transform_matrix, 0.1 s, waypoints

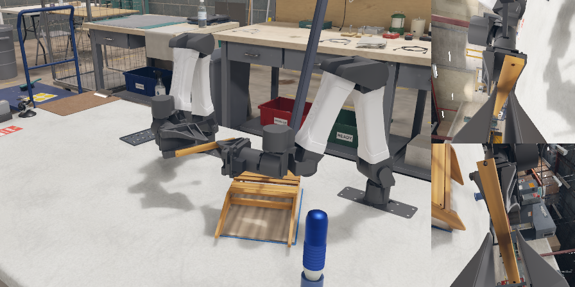R 330 -69 161, 35 94 0, 0 0 100, 30. L 308 -34 161, 15 -99 0, 1 0 -100, 15. Camera 1151 657 618, -71 -59 -38, -64 77 -2
right matrix: -0.937 0.000 0.349 0.330 0.349 -0.001 0.937 -0.069 0.001 1.000 0.001 0.161; gripper: 0.030
left matrix: -0.988 0.010 0.154 0.308 -0.154 0.000 -0.988 -0.034 -0.010 -1.000 0.001 0.161; gripper: 0.015

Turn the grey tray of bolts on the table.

right matrix: -0.933 -0.004 0.360 0.327 0.360 -0.002 0.933 -0.097 -0.003 1.000 0.004 0.161
left matrix: -0.987 0.025 0.158 0.305 -0.157 0.030 -0.987 -0.031 -0.030 -0.999 -0.026 0.155; gripper: 0.011
